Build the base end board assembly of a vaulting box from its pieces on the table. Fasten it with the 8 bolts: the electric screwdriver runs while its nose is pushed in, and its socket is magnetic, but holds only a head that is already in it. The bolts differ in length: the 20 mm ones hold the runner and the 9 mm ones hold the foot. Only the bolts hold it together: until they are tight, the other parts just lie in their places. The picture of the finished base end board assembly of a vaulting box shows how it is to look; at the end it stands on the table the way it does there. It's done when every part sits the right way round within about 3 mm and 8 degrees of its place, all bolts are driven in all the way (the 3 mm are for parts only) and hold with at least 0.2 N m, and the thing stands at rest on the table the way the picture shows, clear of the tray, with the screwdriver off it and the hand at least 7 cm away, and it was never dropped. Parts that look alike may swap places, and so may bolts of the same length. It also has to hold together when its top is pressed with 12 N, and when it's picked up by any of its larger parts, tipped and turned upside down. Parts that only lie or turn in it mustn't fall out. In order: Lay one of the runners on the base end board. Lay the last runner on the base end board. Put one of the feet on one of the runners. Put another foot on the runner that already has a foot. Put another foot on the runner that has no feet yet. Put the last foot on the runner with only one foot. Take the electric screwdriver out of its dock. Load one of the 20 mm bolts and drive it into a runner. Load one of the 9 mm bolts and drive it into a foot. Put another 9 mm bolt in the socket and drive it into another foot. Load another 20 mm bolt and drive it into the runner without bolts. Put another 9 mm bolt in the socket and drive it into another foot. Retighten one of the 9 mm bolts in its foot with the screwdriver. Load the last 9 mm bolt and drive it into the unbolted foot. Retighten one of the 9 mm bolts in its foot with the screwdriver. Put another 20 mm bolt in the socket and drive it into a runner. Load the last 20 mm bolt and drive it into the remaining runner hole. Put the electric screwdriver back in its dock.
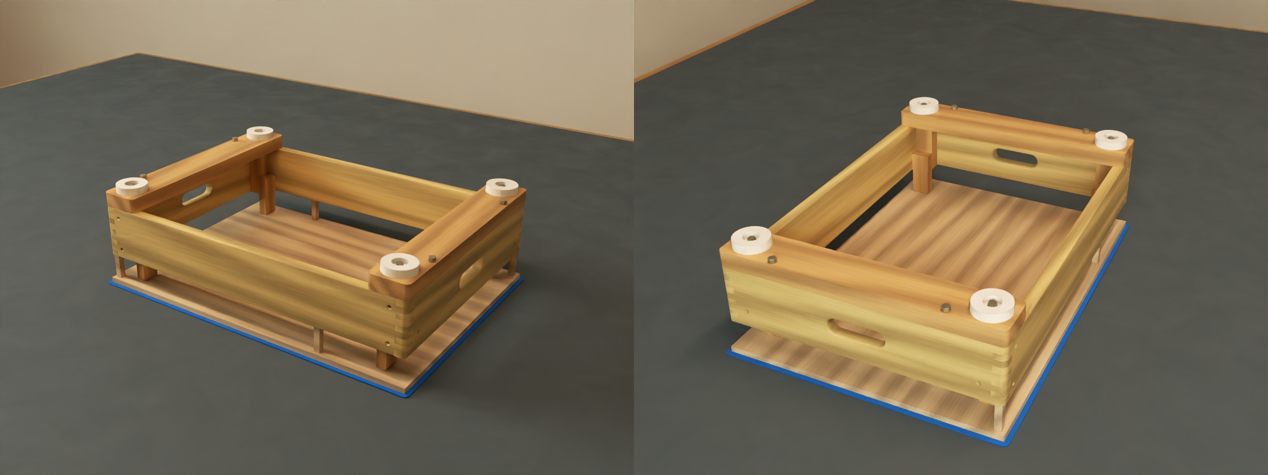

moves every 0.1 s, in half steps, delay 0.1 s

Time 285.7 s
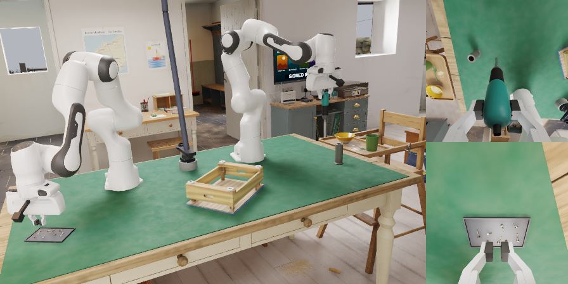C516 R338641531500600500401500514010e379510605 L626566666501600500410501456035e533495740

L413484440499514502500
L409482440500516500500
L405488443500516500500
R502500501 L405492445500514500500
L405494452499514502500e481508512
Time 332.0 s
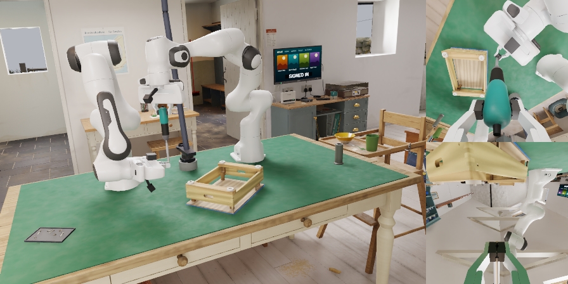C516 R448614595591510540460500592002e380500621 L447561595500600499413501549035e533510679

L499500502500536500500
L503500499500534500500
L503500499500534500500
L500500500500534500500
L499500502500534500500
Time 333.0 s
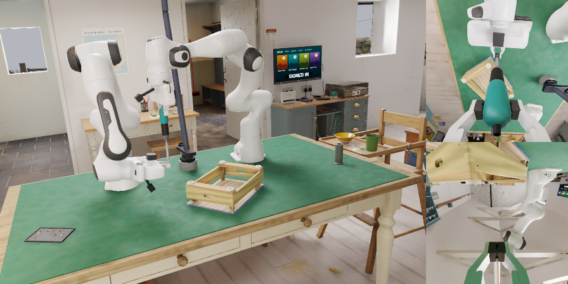C516 R448614595591510540460500592002e380500621 L448561595500600499460501592035e535511677

L499500502500534500500
L500502500500532500500
L500502500500520500500
hold
L500502500
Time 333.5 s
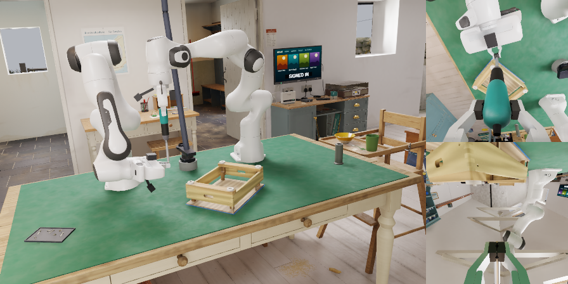C516 R448614595591510540460500592002e380500621 L448561595500600499485501599035e536511677

L500502500500500500500
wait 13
L500502500500510500500e507506492
L502500501500524500500
L503500499500534500500
L503502499500536500500
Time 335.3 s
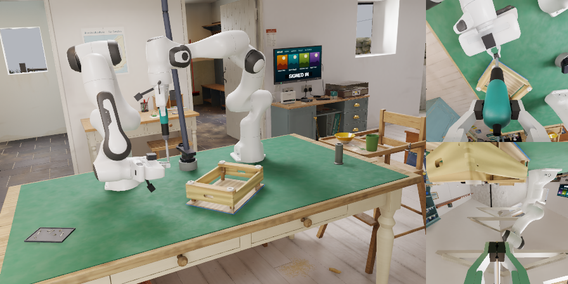C516 R448614595591510540460500592002e380500621 L448561596500600499500501600035e537512676

L501502498500534500500
L500502500500534500500
L498502499501534498500
L498500499500534500500
L500502500500524500500
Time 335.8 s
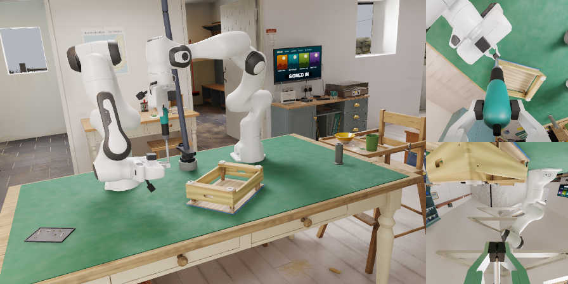C516 R448614595591510540460500592002e380500621 L448561595500600500532500595035e538514674

hold
L500498500500502500500
hold
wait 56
R500500500500500500514
hold
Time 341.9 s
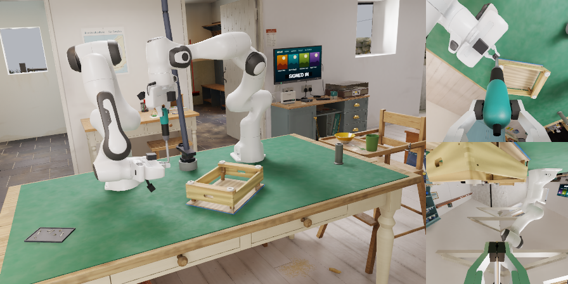C516 R448614595591510540460500592002e380500621 L448561595500600500536500593035e538514674

hold
hold
hold
R489498494 L507498498
R475496487 L519498494
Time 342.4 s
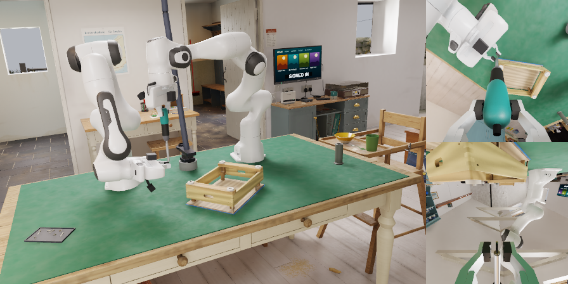C516 R447614595591510540460500592016e379500621 L448561595500600500536500593035e539513674

R449496476499500504500 L543508486
R427498466499500508500 L567524479
R410508455498502518500 L585538470
R405518450498502529500 L588540467
R405524450497502537500 L577544474
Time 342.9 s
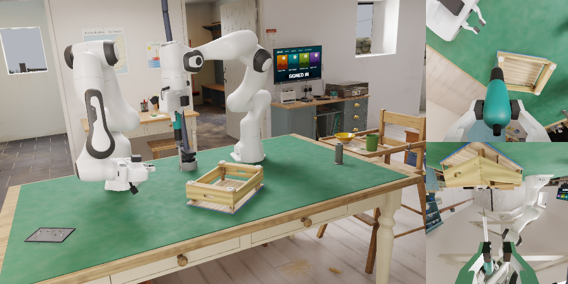C516 R428615585590522538462496592016e376499624 L466568589499600500536500593035e548511676

R407528450495504543503 L557544484e534502501
R408530453495504545500 L532540492
R408530453494506547500 L514530496
R407530450492506546495 L502516501
R408532448492508546494 L498504499
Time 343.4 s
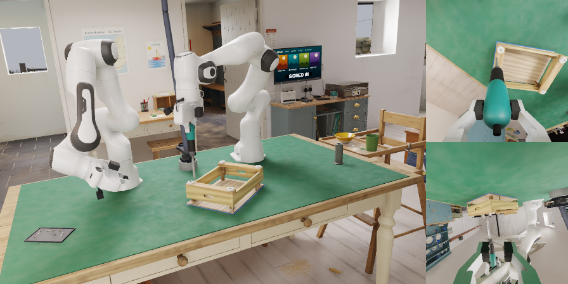C516 R404622573576556533470486594019e375498628 L474578587500600500536500593035e553511676

R407532446492510546500
R402528446490510545500 L500498500
R400526446490510545500
R403528449490512545500
R405528450488512547500
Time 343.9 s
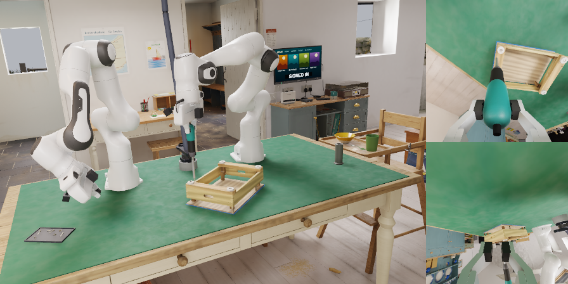C516 R378630559551583522485483597013e372499626 L474578587500600500536500593035e553512676

R407526450486512546503
R406526448487514544500
R405524445487514544500e479514476
R406524448485514543495
R411526452483512541500
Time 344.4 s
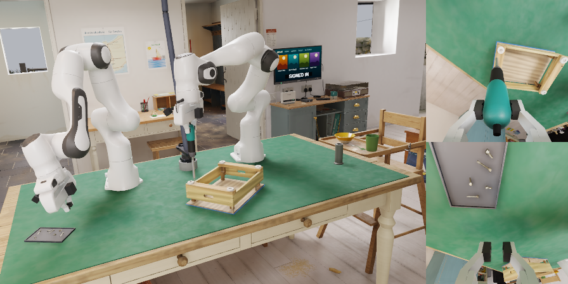C516 R353636546517598508503492600016e368502620 L474578587500600500536500593035e553511676

R428534464486510533500
R447546475490508522500
R471546486493504513500
R489538494
R498522499497500503500
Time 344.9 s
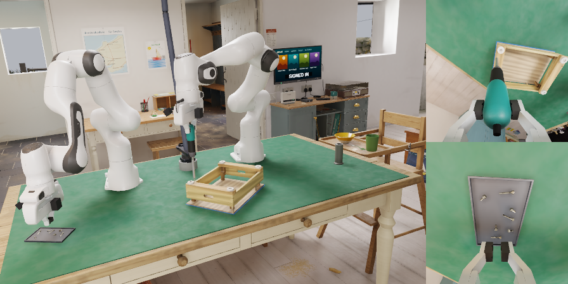C516 R341646540500600500509500600011e364508611 L474578587500600500536500593035e553511676

hold
R500502500
hold
hold
hold
hold
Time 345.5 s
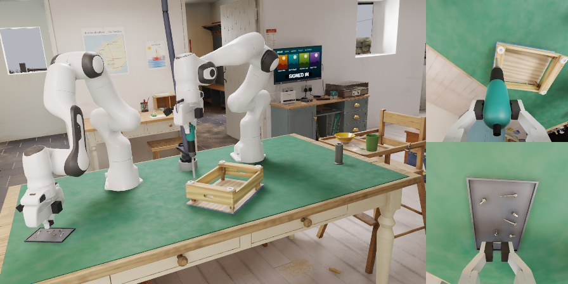C516 R341647540499600500509501600011e364509610 L474578587500600500536500593035e553512676

hold
hold
hold
hold
hold
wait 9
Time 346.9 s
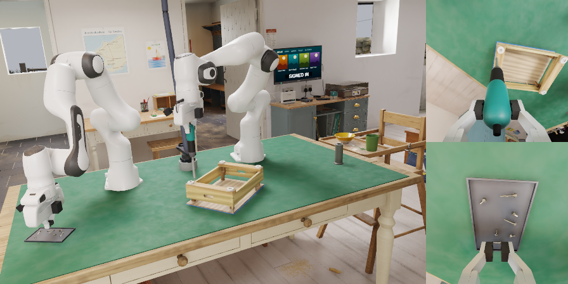C516 R341647540499600500509501600011e364509610 L474578587500600500536500593035e553512676

hold
hold
hold
hold
hold
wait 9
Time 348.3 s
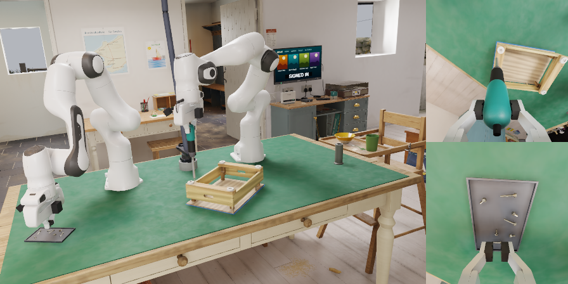C516 R341647540499600500509501600011e364509610 L474578587500600500536500593035e553512676

hold
hold
hold
hold
hold
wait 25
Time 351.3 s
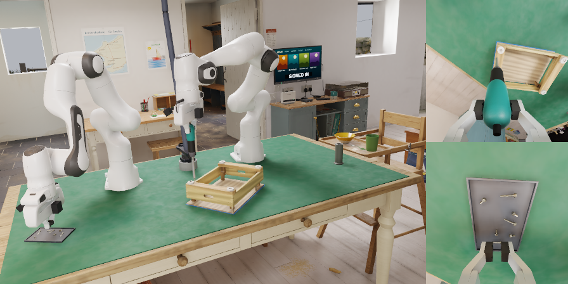C516 R341647540499600500509501600011e364509610 L474578587500600500536500593035e553512676

hold
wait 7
R501502498 L500500500
R501518498 L499506497
R499532497 L499514497
R498538499 L499512497
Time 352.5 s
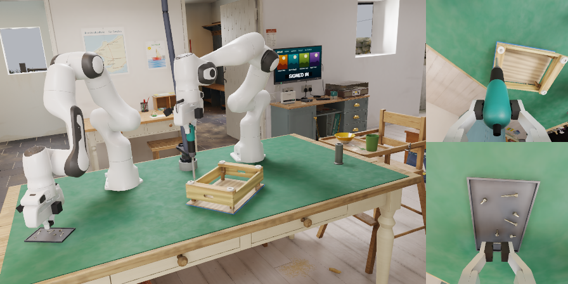C516 R341650540499600500509500600011e363511607 L473579586499600500536500593035e553512675

R498528499 L499506497
R500516500
hold
hold
L499498502
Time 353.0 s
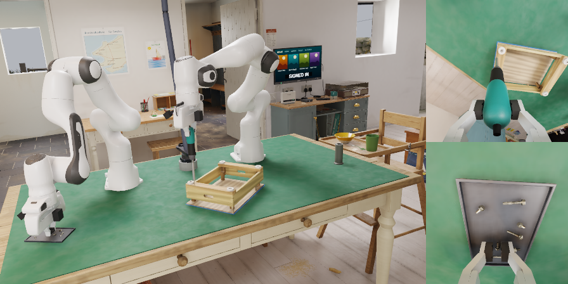C516 R341655540499600500509501600011e362513605 L473580586500600500536500593035e553513675

hold
hold
hold
hold
hold
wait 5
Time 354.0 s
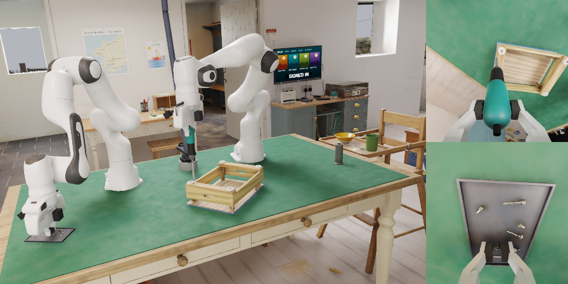C516 R341655540499600500509501600011e362513605 L473580586500600500536500593035e553512675

hold
hold
hold
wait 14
R500502500501500498500 L502500501
R502504501503498499500 L501502503
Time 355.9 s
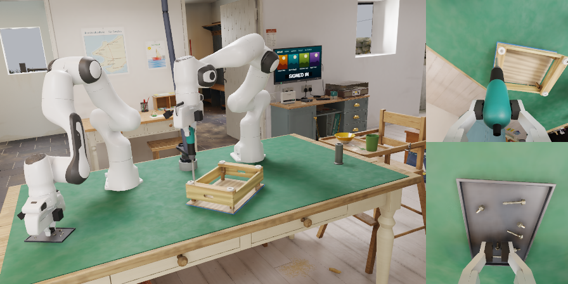C516 R341655540499600500509500600011e362513605 L473580586500600500536500593035e553512675

R501506503 L501502503
R502504501 L501502503
R500504500 L500502500
R501504498 L501502498
R500506500 L501502498
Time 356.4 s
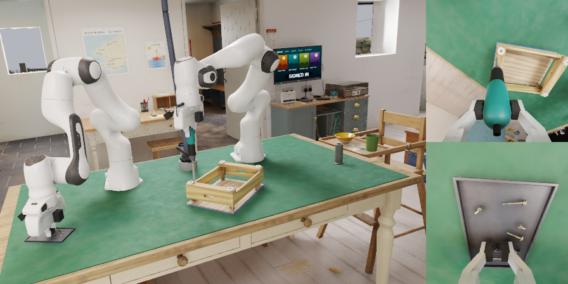C516 R341656540500600501508499600011e362514604 L473581587500600500536500593035e553512675

R500506500 L501502498
L500502500
R500502500 L500500500
hold
hold
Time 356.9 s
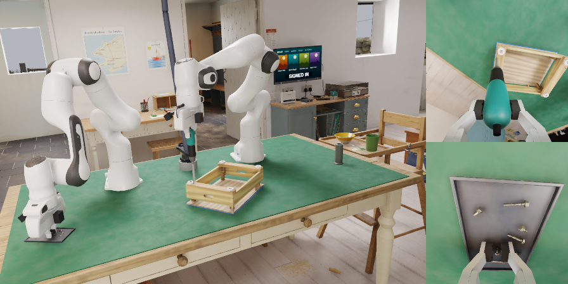C516 R341657540500600501508499600011e362515603 L474582587499600500536500593035e553513675

hold
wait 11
R500500500500500500489
L500500500
L500504500
L500506500
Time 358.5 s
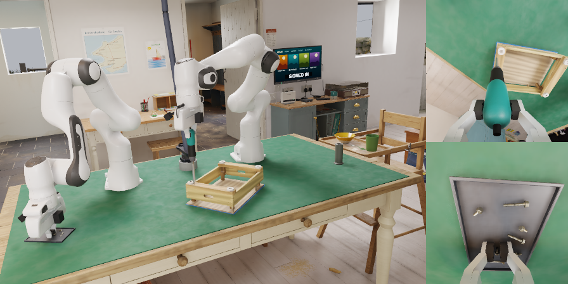C516 R341657540500600501508499600002e362515603 L474582587499600500536500593035e553513675

L500508500
L500506500
L502506501
L502506501
L500510500
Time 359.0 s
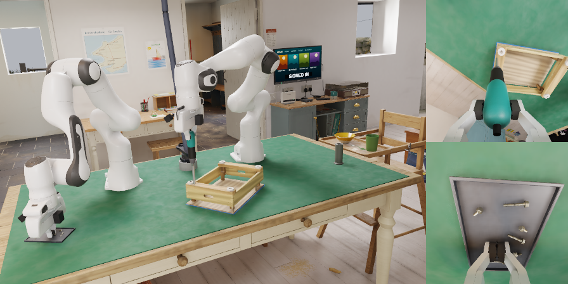C516 R341657540500600501508499600002e362515603 L474584587499600500536500593035e553513674

R500498500 L500512500
R502494501 L500510500
R503488499
R503482499 L499510502
R500478500 L501510503498500499500
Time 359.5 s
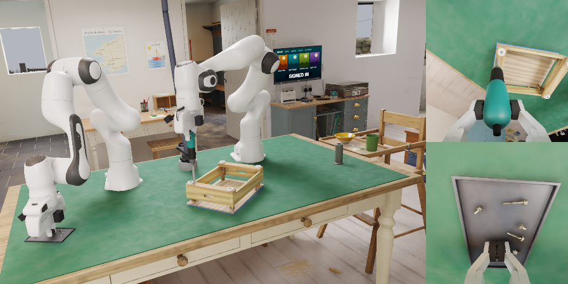C516 R342655540500600501508499600002e363513605 L473585586499600500536500593035e553513674

R498476499
R498484499
L501510498
hold
R501500498 L500510500
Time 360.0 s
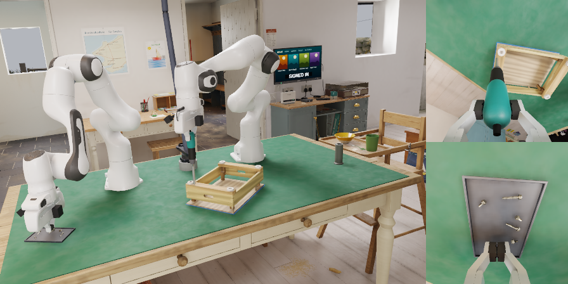C516 R342651540500600501508499600002e363511607 L473585587500600500536500593035e553513674

L502512501
hold
hold
L500512500
hold
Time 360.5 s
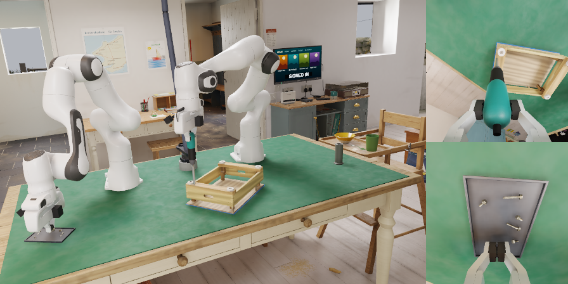C516 R342651540500600501508499600002e363511607 L473586587500600500536500593035e553513674

hold
hold
L503512499
hold
L500512500
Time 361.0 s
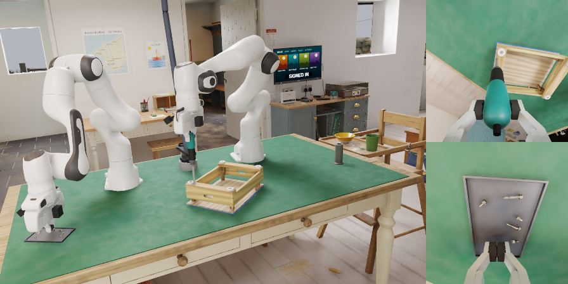C516 R342651540500600501508499600002e363511607 L473586587500600500536500593035e553513674

hold
hold
hold
hold
hold
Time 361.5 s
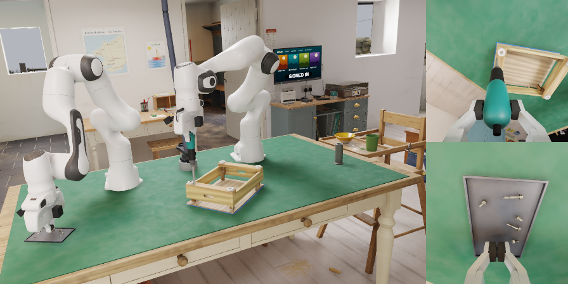C516 R342651540500600501508499600002e363511607 L473586587500600500536500593035e553513674

hold
hold
hold
hold
hold
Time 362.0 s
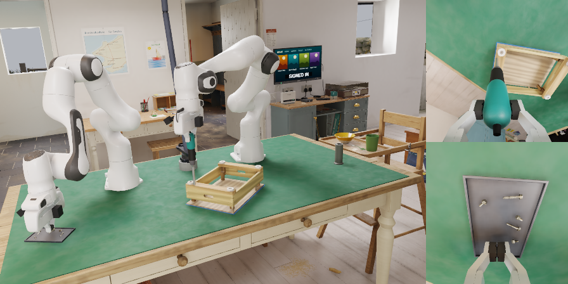C516 R342651540500600501508499600002e363511607 L473586587500600500536500593035e553513674

hold
hold
hold
hold
hold
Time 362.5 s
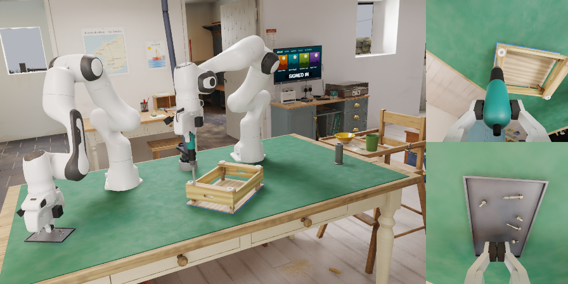C516 R342651540500600501508499600002e363511607 L473586587500600500536500593035e553513674

hold
hold
hold
hold
hold
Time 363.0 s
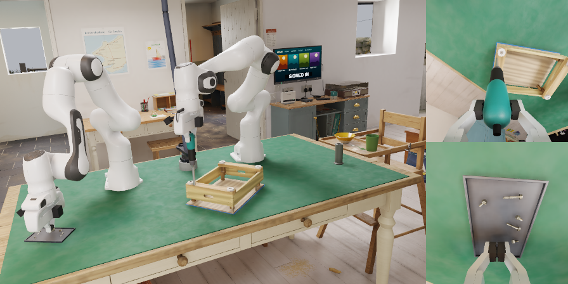C516 R342651540500600501508499600002e363511607 L473586587500600500536500593035e553514674

hold
hold
hold
hold
hold
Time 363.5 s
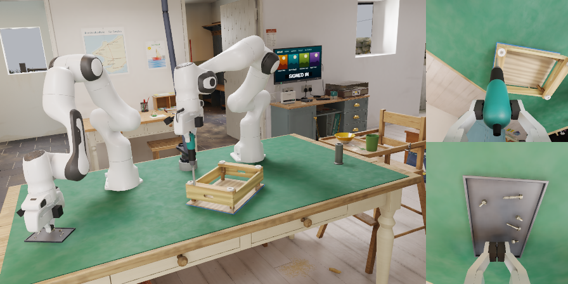C516 R342651540500600501508499600002e363511607 L473586587500600500536500593035e553514674

hold
hold
hold
hold
hold
